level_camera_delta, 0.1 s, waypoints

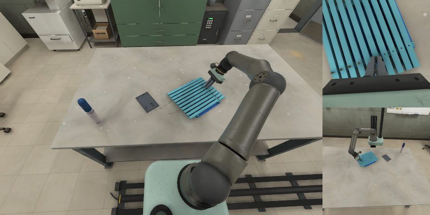R 318 633 626, -43 89 -15, -32 0 95, 6. Base. Camera 671, 0 82 57, 100 0 0

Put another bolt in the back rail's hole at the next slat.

R500500500501500499515 B500500500
